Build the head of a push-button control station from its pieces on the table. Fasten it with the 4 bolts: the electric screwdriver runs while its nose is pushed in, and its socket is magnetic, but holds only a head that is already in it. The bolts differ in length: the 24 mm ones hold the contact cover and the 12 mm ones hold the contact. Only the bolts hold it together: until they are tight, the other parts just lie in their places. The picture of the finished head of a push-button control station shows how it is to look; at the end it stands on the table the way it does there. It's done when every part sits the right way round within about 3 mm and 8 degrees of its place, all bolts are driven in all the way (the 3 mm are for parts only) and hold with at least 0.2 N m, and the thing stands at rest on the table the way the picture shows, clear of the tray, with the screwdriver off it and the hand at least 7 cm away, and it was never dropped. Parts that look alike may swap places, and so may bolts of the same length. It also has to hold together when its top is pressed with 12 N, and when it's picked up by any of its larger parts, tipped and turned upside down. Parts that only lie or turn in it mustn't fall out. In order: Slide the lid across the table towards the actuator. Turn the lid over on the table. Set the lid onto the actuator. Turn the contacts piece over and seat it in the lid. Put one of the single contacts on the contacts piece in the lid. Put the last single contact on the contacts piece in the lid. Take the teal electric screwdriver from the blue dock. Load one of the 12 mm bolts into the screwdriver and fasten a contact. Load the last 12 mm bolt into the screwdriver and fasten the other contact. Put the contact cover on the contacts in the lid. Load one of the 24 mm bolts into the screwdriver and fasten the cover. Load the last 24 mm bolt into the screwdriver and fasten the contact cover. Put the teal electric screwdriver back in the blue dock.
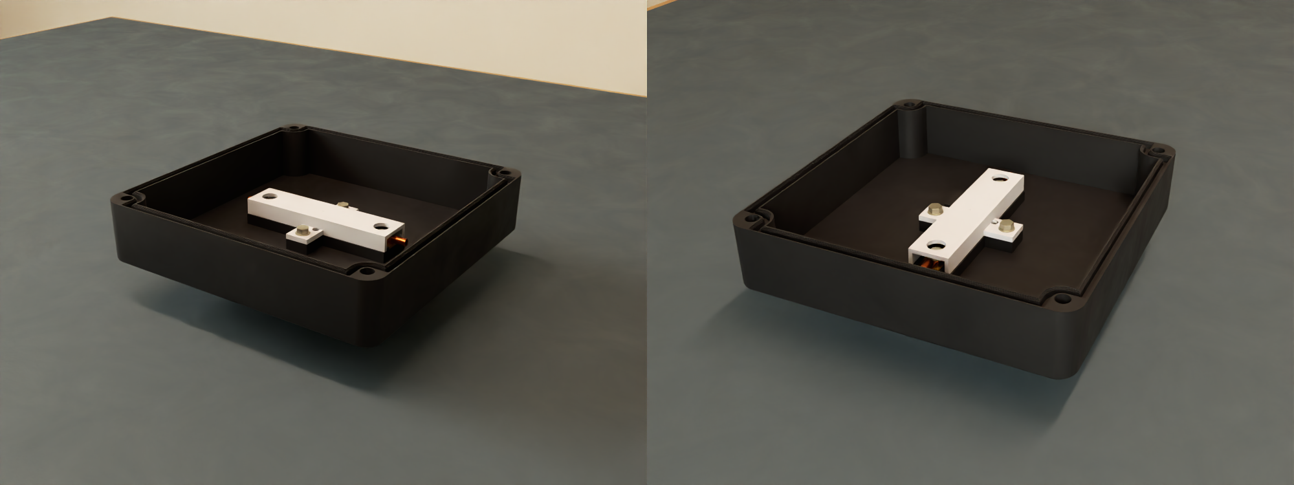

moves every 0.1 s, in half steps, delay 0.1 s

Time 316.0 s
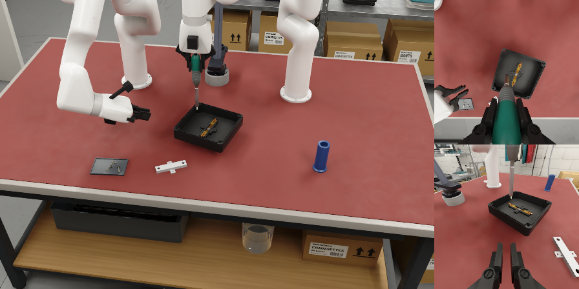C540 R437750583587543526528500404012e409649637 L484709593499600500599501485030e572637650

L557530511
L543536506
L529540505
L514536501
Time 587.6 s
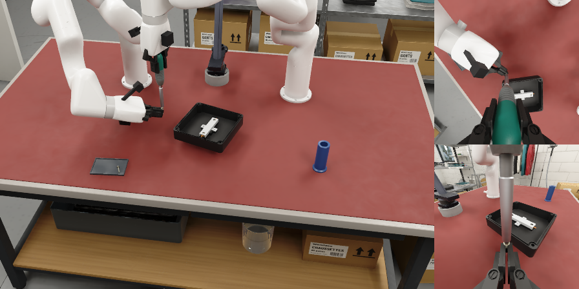C540 R448750586591532527528500404003e373658646 L452705587499600500556501583030e554652614

L500504500
hold
hold
hold
hold
hold
L500500500
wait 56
L502500502500494500500
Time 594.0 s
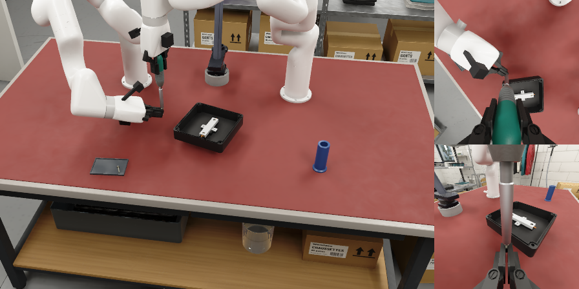C540 R448750586591532527528500404003e373658646 L451706587499600500556501583030e554652614

L504502502500484500500
L504502502500492500500
L502500500502514498500
L500500500500512498500
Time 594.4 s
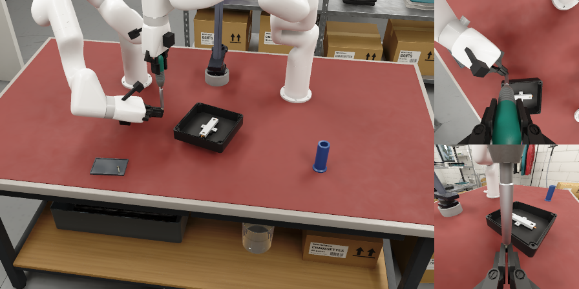C540 R448750586591532527528500404003e373658646 L452706587498600500551501586030e555652615

L496502498500490498500
L496500498500490500500
L498500498500510500500
L500500500500534500500
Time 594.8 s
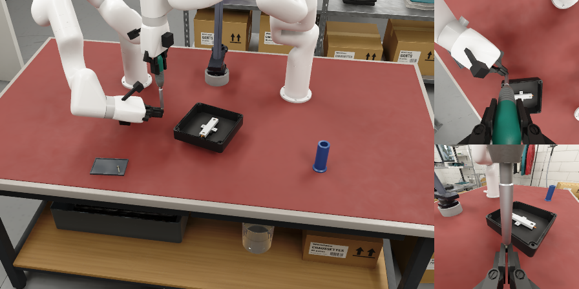C540 R448750586591532527528500404003e373658646 L451706587499600500552501585030e554652614

L502500500500554500500
L502500500500564500500e506510481
L502500500502570500500
L500502500500574500500
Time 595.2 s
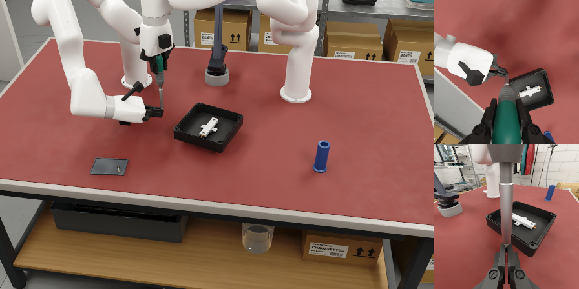C540 R448750586591532527529500404003e373658646 L452706587499600500579501561030e555654612

L500502500500576500500
L500500500500574500500
L500500498502574500500
L500500500502554500500
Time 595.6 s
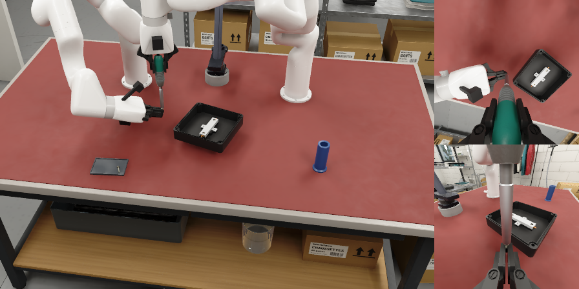C540 R448750586591532527529500404003e373658646 L452706587499600500600501510030e555656609

L500496502500524500500
hold
hold
hold
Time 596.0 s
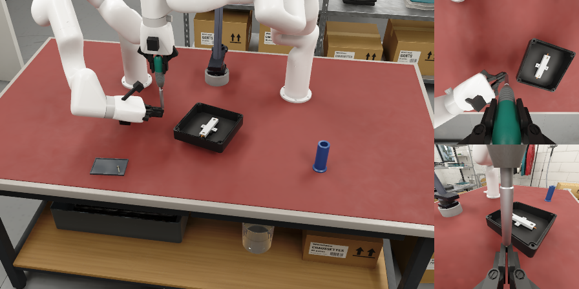C540 R448750586591532527529500404002e373658646 L452706587499600501599501485030e555657608

hold
hold
hold
hold
hold
L500498500
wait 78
R500502500500500500514
R500502500500500500506
R500500500
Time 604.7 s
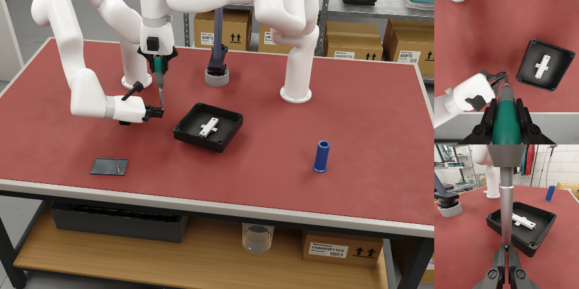C540 R448750586591532527528500404009e373658646 L452706587499600501599501485030e555657608

hold
hold
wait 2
R496500500
R484500496
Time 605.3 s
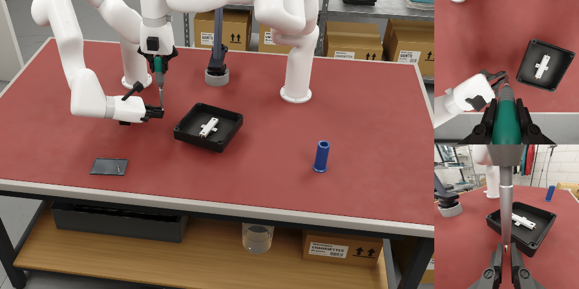C540 R448750586591532527528500404012e373658646 L452706587500600501599501485030e555657608

R463500487
R452500484 L500496500500498500500
R455500488 L502490500
R469500491 L504478500500494500500
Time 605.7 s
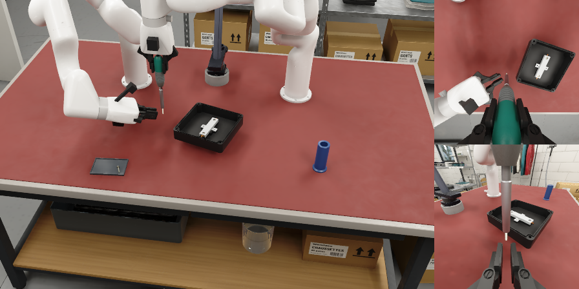C540 R442750584591532527528500404012e372659646 L452706587500600501599501486030e555657608

R484500495 L510462499500486500500
L518446498500476500500
L526430496500468500500e508484517
L534422497500458500500
